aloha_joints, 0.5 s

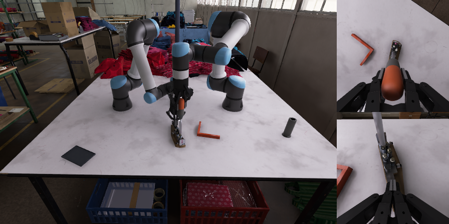R joints 55 26 134 188 125 -133, 348 -10 51, 69 0 -73, -1 -100 0, 0. L joints 33 11 94 105 91 60, 459 13 239, 1 2 -100, 47 -88 -1, 35. Camera 1267 -17 686, -85 -3 -52, -3 100 -1
[0.569, 0.185, 1.647, 1.826, 1.596, 1.053, 0.41, 0.965, 0.448, 2.341, 3.279, 2.176, -2.324, 0.00]

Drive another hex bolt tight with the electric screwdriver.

[0.568, 0.192, 1.642, 1.827, 1.596, 1.110, 0.30, 0.961, 0.460, 2.340, 3.285, 2.167, -2.327, 0.00]
